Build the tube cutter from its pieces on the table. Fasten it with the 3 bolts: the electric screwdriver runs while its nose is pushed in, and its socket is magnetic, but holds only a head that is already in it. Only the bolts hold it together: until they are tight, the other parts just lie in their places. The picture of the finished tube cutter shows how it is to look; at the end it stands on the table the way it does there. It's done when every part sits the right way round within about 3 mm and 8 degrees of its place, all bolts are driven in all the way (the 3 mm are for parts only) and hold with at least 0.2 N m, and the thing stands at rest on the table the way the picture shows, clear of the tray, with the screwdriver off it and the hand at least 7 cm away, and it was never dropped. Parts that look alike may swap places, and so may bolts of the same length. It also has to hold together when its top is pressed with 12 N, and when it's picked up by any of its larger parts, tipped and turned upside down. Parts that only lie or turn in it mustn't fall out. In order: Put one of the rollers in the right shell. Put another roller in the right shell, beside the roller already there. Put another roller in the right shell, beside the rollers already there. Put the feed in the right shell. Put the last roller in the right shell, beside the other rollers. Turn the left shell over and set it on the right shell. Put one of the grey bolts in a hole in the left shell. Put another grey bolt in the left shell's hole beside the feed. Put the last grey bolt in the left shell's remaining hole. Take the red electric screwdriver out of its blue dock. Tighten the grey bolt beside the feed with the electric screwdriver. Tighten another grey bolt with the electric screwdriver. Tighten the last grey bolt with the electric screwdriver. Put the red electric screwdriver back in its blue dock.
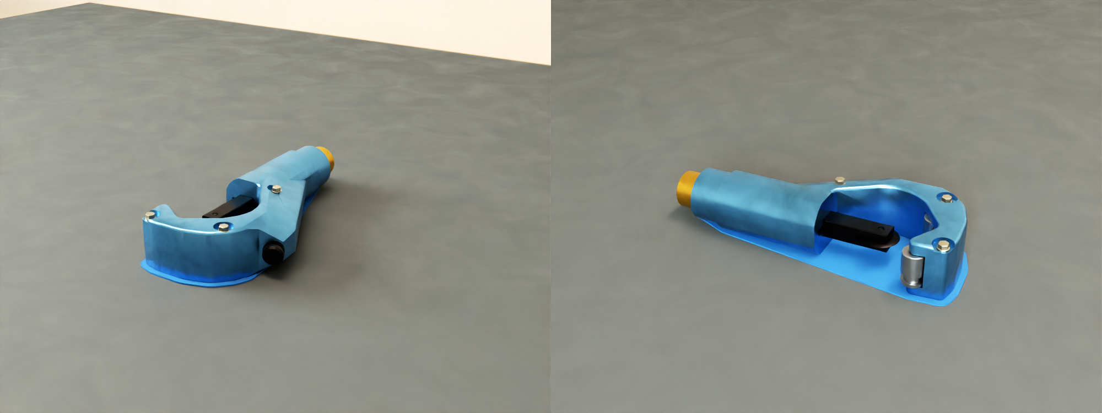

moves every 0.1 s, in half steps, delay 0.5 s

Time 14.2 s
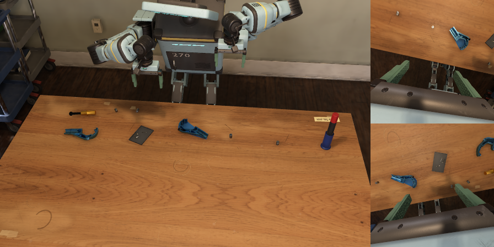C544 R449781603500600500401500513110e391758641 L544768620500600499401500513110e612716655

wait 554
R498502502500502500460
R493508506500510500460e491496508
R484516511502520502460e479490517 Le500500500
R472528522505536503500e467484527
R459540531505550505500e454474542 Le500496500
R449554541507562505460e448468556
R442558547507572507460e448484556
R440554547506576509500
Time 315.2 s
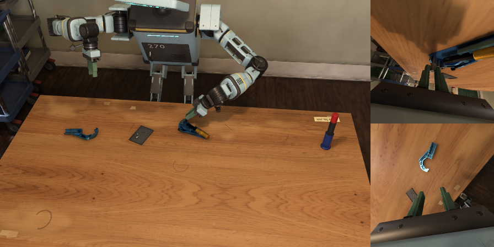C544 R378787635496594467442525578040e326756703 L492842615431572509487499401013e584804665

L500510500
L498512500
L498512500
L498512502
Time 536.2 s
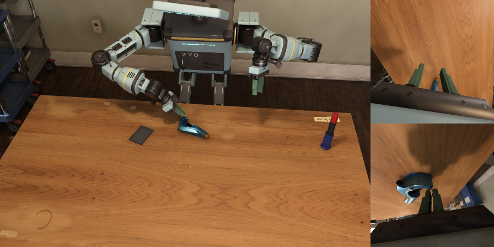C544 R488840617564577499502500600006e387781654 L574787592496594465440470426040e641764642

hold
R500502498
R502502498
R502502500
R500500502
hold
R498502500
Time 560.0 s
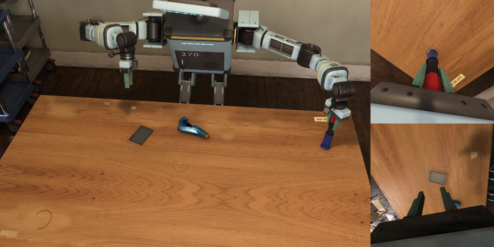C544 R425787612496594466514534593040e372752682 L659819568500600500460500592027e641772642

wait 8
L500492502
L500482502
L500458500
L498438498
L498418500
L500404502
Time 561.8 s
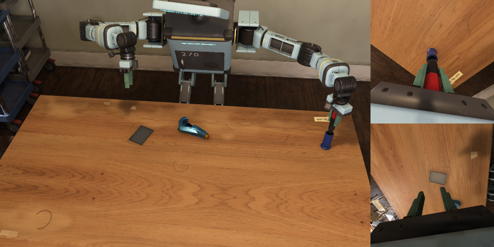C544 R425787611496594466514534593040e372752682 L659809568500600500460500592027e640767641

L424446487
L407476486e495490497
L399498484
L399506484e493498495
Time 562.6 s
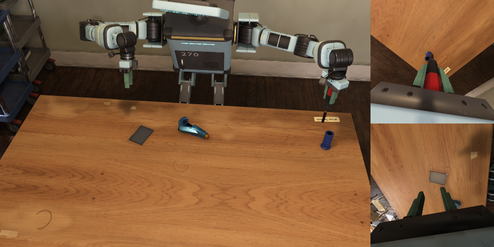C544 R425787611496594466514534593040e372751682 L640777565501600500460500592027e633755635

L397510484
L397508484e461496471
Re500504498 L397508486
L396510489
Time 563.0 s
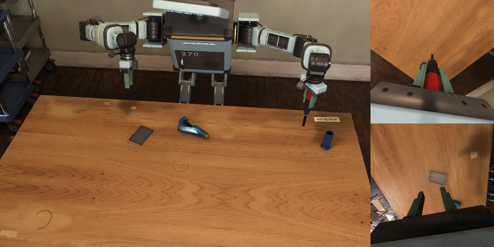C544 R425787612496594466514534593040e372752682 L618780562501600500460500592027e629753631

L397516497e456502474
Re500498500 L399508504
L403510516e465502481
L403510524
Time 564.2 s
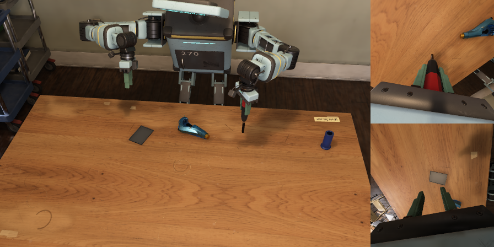C544 R425787611496594466514534593040e372752682 L551789566500600499460501592027e606756616

L412520549e444502487
L412520547
L414520546
L415524546
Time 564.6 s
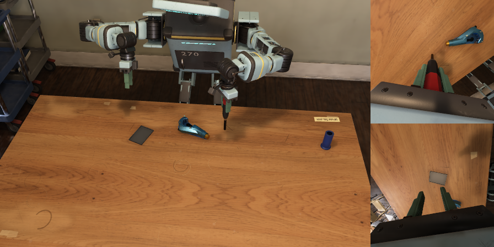C544 R425787611496594466514534593040e372753681 L532794577500600499460501592027e596757613

L424526540e442506496
Re500498502 L441526532
L465522519
L485518507
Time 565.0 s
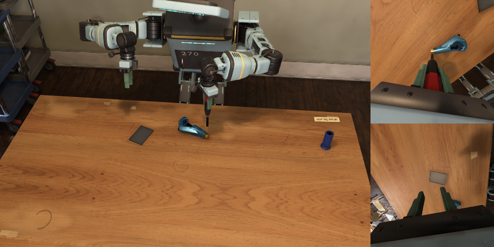C544 R425787611496594466514534593040e372752681 L512799587500600499460501592027e583758610

L498518502
hold
hold
hold
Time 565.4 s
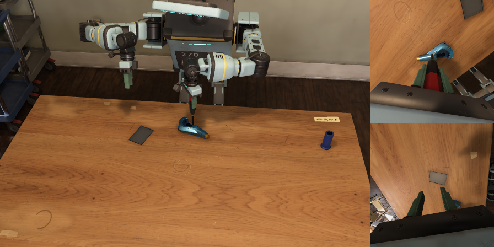C544 R425787611496594466514534593040e372752682 L497805595500600499460501592027e572760610

hold
hold
hold
hold
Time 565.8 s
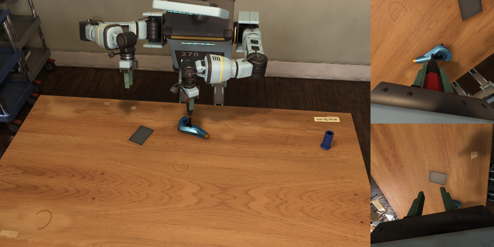C544 R425787611496594466514534593040e372752682 L496808596500600499460500592027e572761610

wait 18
L500500500
L500506502
L501510504
L503508504
L502508502
L500508500
L500508500
L500510500
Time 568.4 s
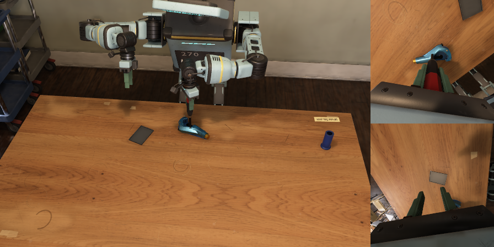C544 R425787611496594466514534593040e372752682 L496809596500600499460501592027e572762609

L500512500
L500514500
L500514500
hold
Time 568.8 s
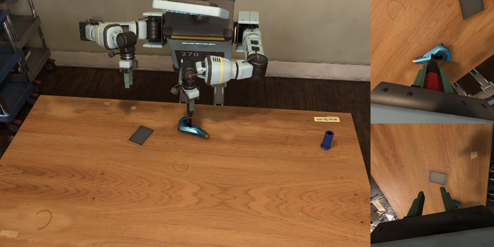C544 R425787612496594466514534593040e372752682 L497810596500600499460501592027e573762609

hold
hold
hold
L500510502
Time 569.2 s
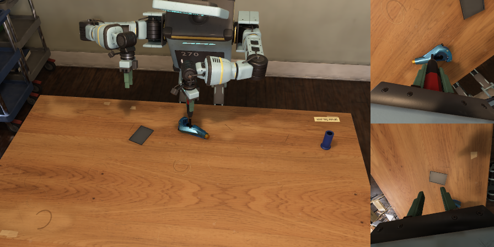C544 R425787612496594466514534593040e372752682 L496811596499600499460501592027e573763609

hold
L500510500
hold
hold
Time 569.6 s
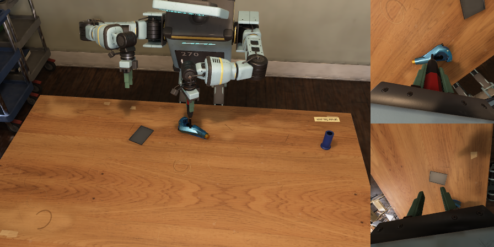C544 R425787612496594466514534593040e372752682 L496812596500600499460501592027e573763609

L500510500
hold
hold
hold
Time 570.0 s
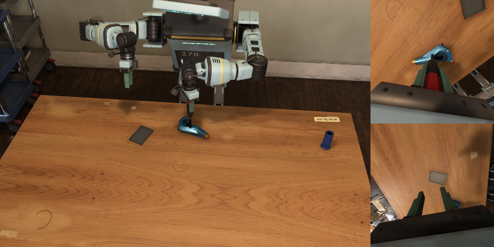C544 R425787612496594466514534593040e372752682 L496812596500600499460501592027e573764609

L500510500
hold
hold
hold
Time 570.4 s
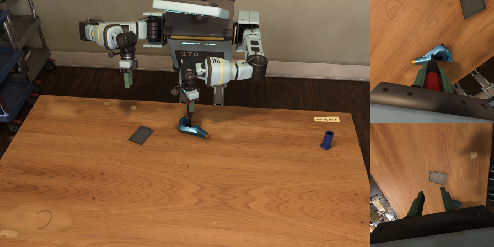C544 R425787612496594466514534593040e372752682 L496812596500600499460501592027e573764609

L500510500
hold
hold
hold
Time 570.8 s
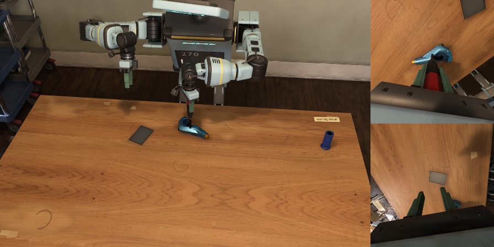C544 R425787612496594466514534593040e372752682 L496812596500600499460501592027e573764609

hold
L500510500
hold
L500510500
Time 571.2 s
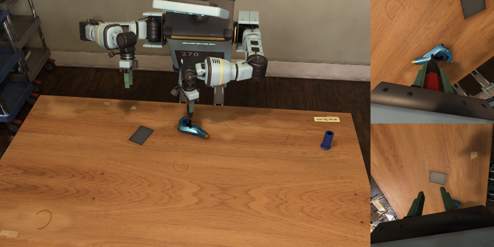C544 R425787612496594466514534593040e372752682 L496812596500600499460501592027e573764609

L500510500
hold
L500510500
hold
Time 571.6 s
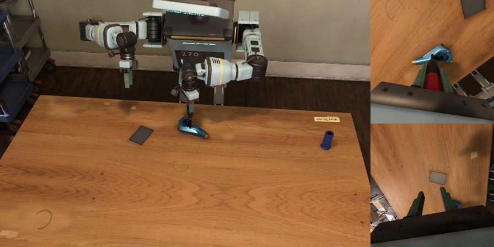C544 R425787612496594466514534593040e372752682 L496813596500600499460501592027e573764609

L500510500
hold
L500510500
hold
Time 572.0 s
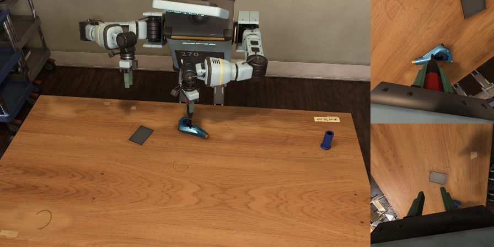C544 R425787612496594466514534593040e372752682 L496813596500600499460501592027e573764609

hold
L500510500
hold
L500510500
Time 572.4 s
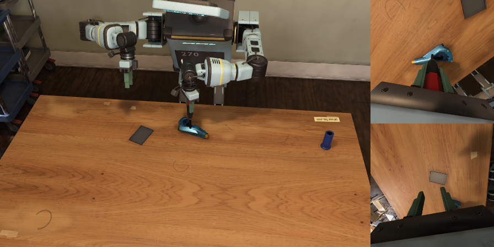C544 R425787612496594466514534593040e372752682 L496813596500600499460501592027e573764609

hold
L500510500
hold
hold
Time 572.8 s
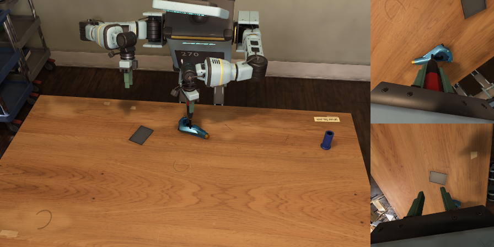C544 R425787612496594466514534593040e372752682 L496813596500600499460501592027e573764609

hold
hold
hold
hold
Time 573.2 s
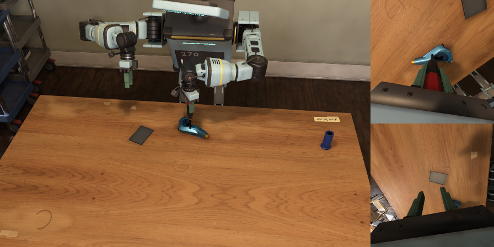C544 R425787612496594466514534593040e372752682 L496813596500600499460501592028e573764609

hold
hold
hold
hold
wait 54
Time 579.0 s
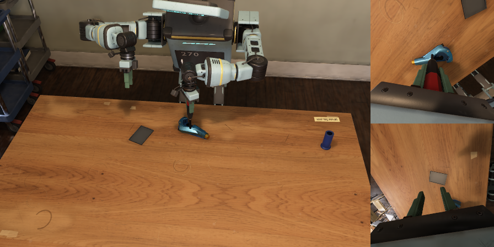C544 R425787612496594466514534593040e372752682 L496813596500600499460501592028e573764609

hold
hold
hold
hold
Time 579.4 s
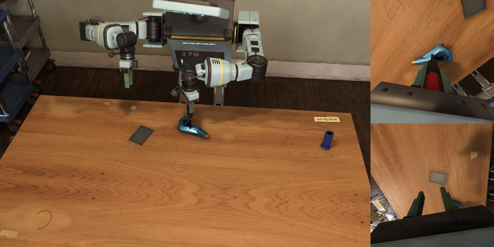C544 R425787612496594466514534593040e372752682 L496813596500600499460501592028e573764609

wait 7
L500506502
L500500502
L497486505
L491472508
L474468522
L454480534
L449494539
L454500534
L468502523
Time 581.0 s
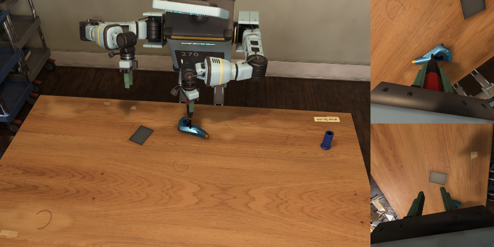C544 R425787611496594466514534593040e372752682 L496810597500600499460501592028e572763609

L482502514
L491500508
hold
L498498500
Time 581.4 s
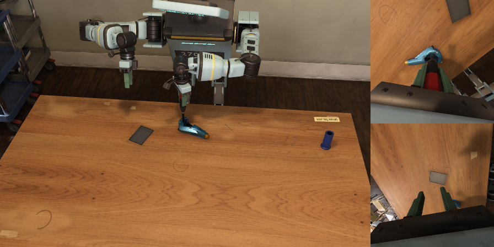C544 R425787612496594466514534593040e372752682 L486808604500600499460501592028e562762610

hold
hold
hold
hold
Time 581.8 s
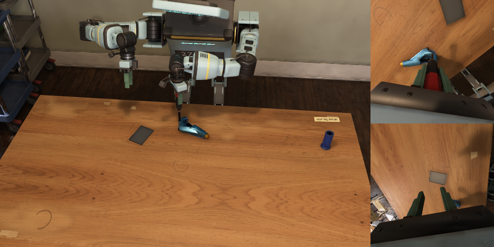C544 R425787611496594466514534593040e372752682 L483808606500600499460501592028e560762611

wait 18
L500500500e500492500
L502504500
L504506499
L502506500
L500510500
L500508500
L500510500
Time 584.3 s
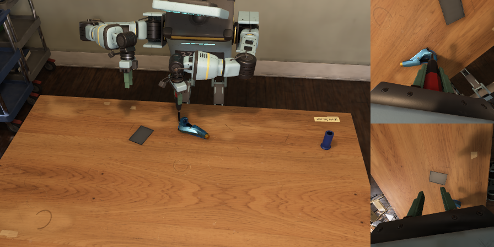C544 R425787611496594466514534593040e372752682 L483809606499600499460500592028e560761611

L500514500
L500514500
L500514498
L500514498
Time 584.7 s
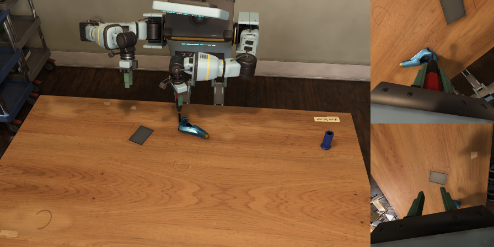C544 R425787612496594466514534593040e372753681 L483810606500600499460501592028e560762611

hold
hold
L498514498498500502500
hold
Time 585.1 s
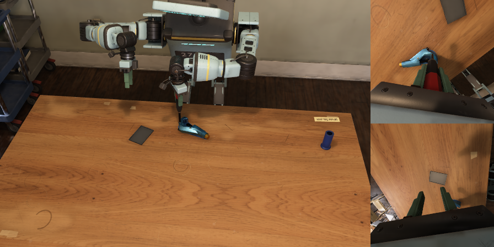C544 R425787612496594466514534593040e372753681 L483811606500600499460501592028e560763610

L502514500
hold
hold
L500510500
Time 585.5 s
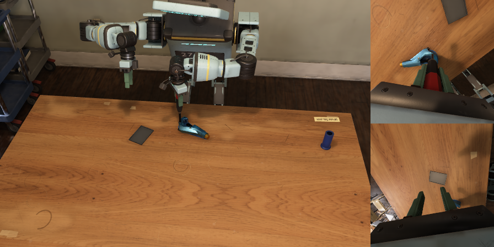C544 R425787612496594466514534593040e372753681 L483811606500600498460501592028e560763610

hold
hold
L500512498
hold
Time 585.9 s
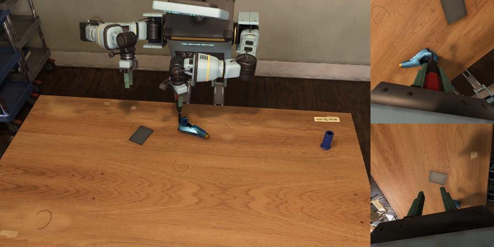C544 R425787612496594466514534593040e372753681 L483812606499600499460501592027e561763610

hold
hold
L502512500
hold
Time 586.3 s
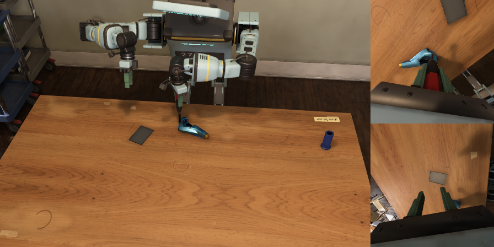C544 R425787612496594466514534593040e372753681 L483812606499600499460501592027e560763610

hold
hold
hold
hold
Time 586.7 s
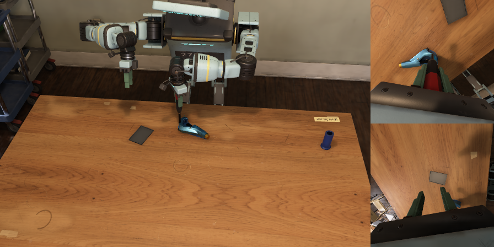C544 R425787612496594466514534593040e372753681 L483812606500600499460501592027e560763610

hold
hold
L500512500
hold
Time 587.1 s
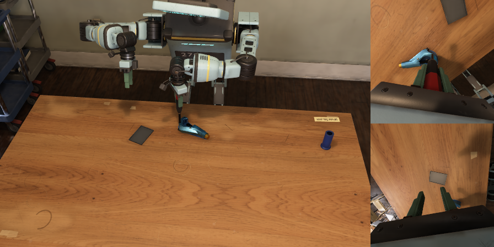C544 R425787612496594466514534593040e372753681 L483812606499600499460501592027e561763610

hold
hold
hold
L500512500
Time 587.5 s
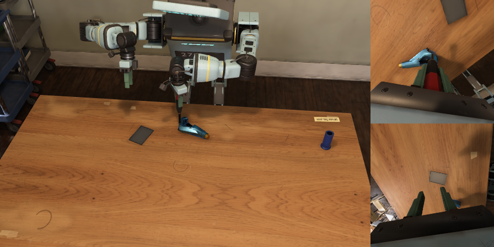C544 R425787612496594466514534593040e372753681 L483812606499600499460501592027e561763610

hold
hold
hold
hold
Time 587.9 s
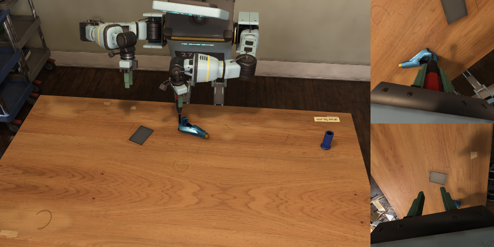C544 R425787612496594466514534593040e372753681 L483813606499600499460501592027e561764610

L502512500
hold
hold
L500512500
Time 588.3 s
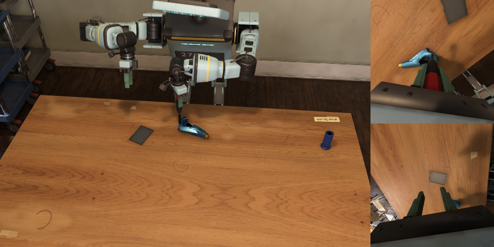C544 R425787612496594466514534593040e372753681 L483813606500600499460501592027e560764610

hold
hold
hold
hold
